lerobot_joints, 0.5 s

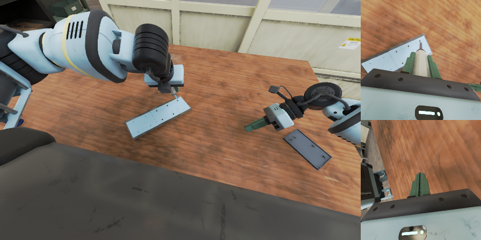R joints 99 55 -79 97 -60 73 -34, 470 -194 833, -26 64 -72, 84 -21 -49, 2. L joints 121 37 -88 119 -114 87 92, 521 124 924, 45 -3 -89, 14 -98 11, 30. Torso joints 361. Base. Camera 197 16 1247, 51 12 -85, 22 -97 0
{"right_j1.pos": 98.5, "right_j2.pos": 54.8, "right_j3.pos": -78.6, "right_j4.pos": 96.7, "right_j5.pos": -60.1, "right_j6.pos": 73.0, "right_j7.pos": -34.0, "right_grip.pos": 1, "left_j1.pos": 121.3, "left_j2.pos": 37.3, "left_j3.pos": -87.8, "left_j4.pos": 119.3, "left_j5.pos": -114.4, "left_j6.pos": 86.6, "left_j7.pos": 92.2, "left_grip.pos": 27, "t1.pos": 360.8, "forward.pos": 0.0, "left.pos": 0.0, "turn_left.pos": 0.0}

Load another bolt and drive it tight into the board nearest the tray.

{"right_j1.pos": 90.8, "right_j2.pos": 41.9, "right_j3.pos": -73.5, "right_j4.pos": 90.9, "right_j5.pos": -53.8, "right_j6.pos": 66.6, "right_j7.pos": -56.2, "right_grip.pos": 0, "left_j1.pos": 127.1, "left_j2.pos": 31.3, "left_j3.pos": -80.8, "left_j4.pos": 114.1, "left_j5.pos": -94.6, "left_j6.pos": 96.3, "left_j7.pos": 91.8, "left_grip.pos": 13, "t1.pos": 359.5, "forward.pos": 0.1, "left.pos": 0.1, "turn_left.pos": 0.0}
